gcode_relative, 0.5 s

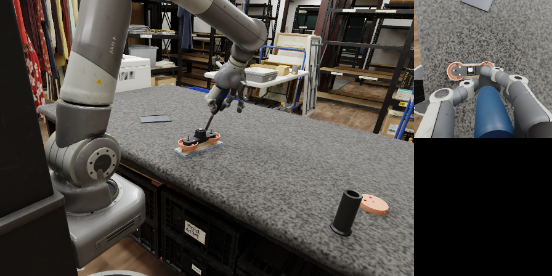R 567 -10 169, 13 41 -90, 97 -26 3, 19, tips 0 -18 173, 30 4 177, 0 25 177, -30 95 176. Base. Camera -186 -488 427, 76 52 -40, 59 -81 7

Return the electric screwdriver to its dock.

G91 G1 X-1.9 Y-4.9 Z12.4 A0.0 B0.0 C0.0 S4.2
